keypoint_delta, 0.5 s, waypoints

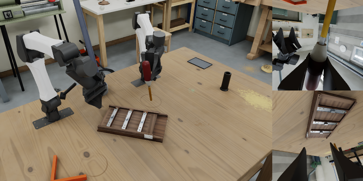R -168 586 753, 57 81 16, -19 -6 98, 56. L 45 552 883, -36 10 -93, 92 -12 -37, 35. Camera 782, -1 58 82, 100 2 0

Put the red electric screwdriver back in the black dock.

R461532452407530445501526433 L566485525572498501584495464
